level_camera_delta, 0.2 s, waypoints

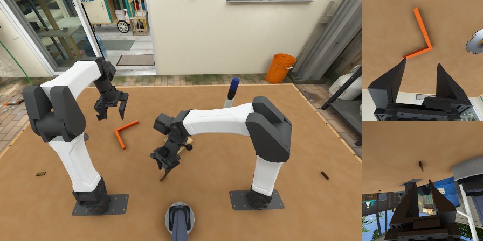R -68 586 246, -47 69 -56, 77 1 -64, 31. L -314 514 470, -1 100 8, -100 -1 3, 75. Camera 1403, 0 75 66, 100 0 0

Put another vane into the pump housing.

R500506500498500501500 L500500500
